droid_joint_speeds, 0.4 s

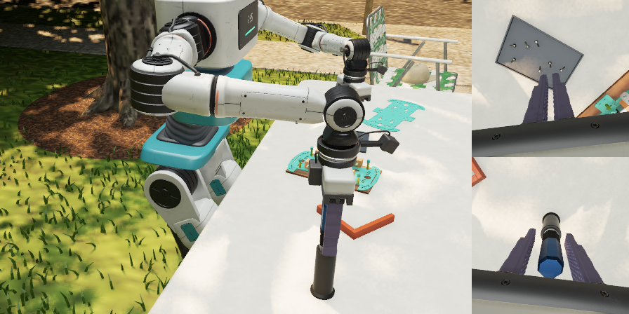R joints 100 79 -105 90 -88 85 1, 426 -499 131, 0 1 -100, 18 -98 -1, 52. L joints 58 39 -67 106 -114 99 94, 429 171 55, 0 1 -100, 55 -84 -1, 9. Torso joints 343. Base. Camera 451 -1186 658, -25 85 -47, 96 27 -1

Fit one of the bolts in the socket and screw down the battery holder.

[-0.01, 0.00, 0.00, -0.01, 0.00, -0.01, 0.00, 0.91, 0.00, 0.00, 0.00, 0.00, 0.00, 0.00, 0.00, 0.93, 0.000, 0.000, 0.000, 0.000]
